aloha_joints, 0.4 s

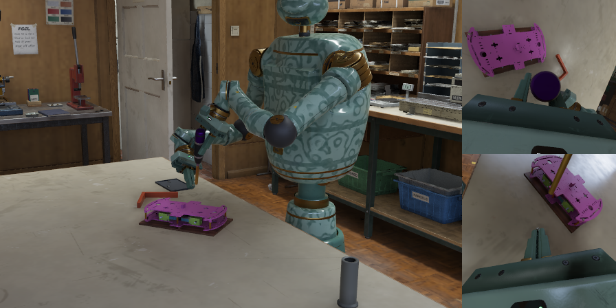R joints 1 28 -4 102 100 -90 101, 386 -199 64, 18 73 -65, 89 16 42, 2. L joints 65 11 -75 113 76 -114 143, 422 -58 229, 41 -26 -87, 20 -91 37, 32. Torso joints 365. Base. Camera 1194 1558 626, -47 -85 -23, -88 48 1
[1.137, 0.198, -1.312, 1.977, 1.332, -1.986, 2.490, 0.29, 0.016, 0.484, -0.072, 1.783, 1.744, -1.578, 1.771, 0.02, 0.365, 0.000, 0.000, 0.000]

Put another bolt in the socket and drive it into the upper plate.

[1.136, 0.198, -1.312, 1.979, 1.332, -1.986, 2.490, 0.00, 0.029, 0.395, -0.107, 1.735, 1.766, -1.487, 2.125, 0.00, 0.366, 0.000, 0.000, 0.000]
